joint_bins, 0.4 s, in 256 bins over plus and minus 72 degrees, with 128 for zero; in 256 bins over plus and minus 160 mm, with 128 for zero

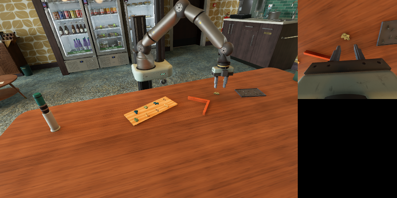R joints -50 46 -14 87 10 46 50, 498 380 69, 6 -1 -100, 28 96 0, 42. Torso joints 473. Base. Camera 1218 -214 522, -84 15 -53, 22 97 -8

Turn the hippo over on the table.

123 122 132 140 97 110 84 98 128 128 128 128
